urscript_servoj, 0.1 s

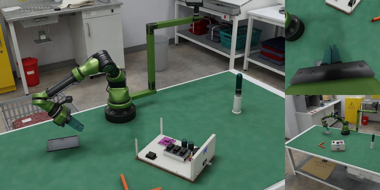R joints 29 48 -60 100 1 132 -47, 186 -275 120, 21 64 -73, 95 -31 1, 5. Camera 1417 -569 905, -79 40 -46, 47 88 -4
servoj([0.5108, 0.8458, -1.0531, 1.7401, 0.0223, 2.2956, -0.8152])
rq_move(240)

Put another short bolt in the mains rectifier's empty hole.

servoj([0.4400, 0.8253, -1.0493, 1.7222, -0.0128, 2.2487, -0.8404])
rq_move(239)
